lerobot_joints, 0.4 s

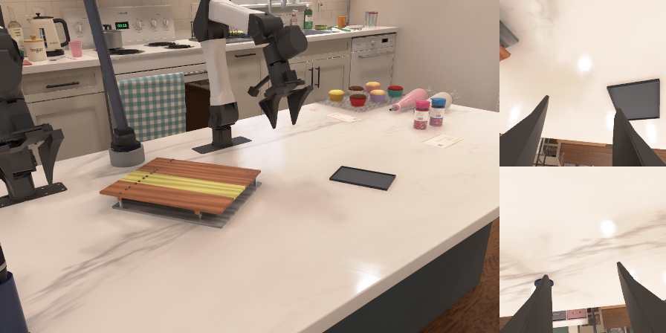R joints -4 -11 113 52 85 -11, 350 -313 894, 44 6 -89, -14 99 0, 60. L joints -3 -10 112 52 86 -10, 353 307 896, 44 -6 -90, 14 99 1, 60. Camera 1176 -420 1209, -75 55 -37, 60 80 -3
{"right_j1.pos": -4.0, "right_j2.pos": -11.1, "right_j3.pos": 112.8, "right_j4.pos": 52.2, "right_j5.pos": 84.9, "right_j6.pos": -10.7, "right_grip.pos": 81, "left_j1.pos": -2.6, "left_j2.pos": -10.5, "left_j3.pos": 112.0, "left_j4.pos": 52.3, "left_j5.pos": 85.6, "left_j6.pos": -9.9, "left_grip.pos": 80}

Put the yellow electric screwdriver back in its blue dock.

{"right_j1.pos": -3.8, "right_j2.pos": -11.1, "right_j3.pos": 112.7, "right_j4.pos": 53.1, "right_j5.pos": 84.8, "right_j6.pos": -11.0, "right_grip.pos": 81, "left_j1.pos": -2.6, "left_j2.pos": -10.5, "left_j3.pos": 112.0, "left_j4.pos": 52.3, "left_j5.pos": 85.6, "left_j6.pos": -9.9, "left_grip.pos": 80}
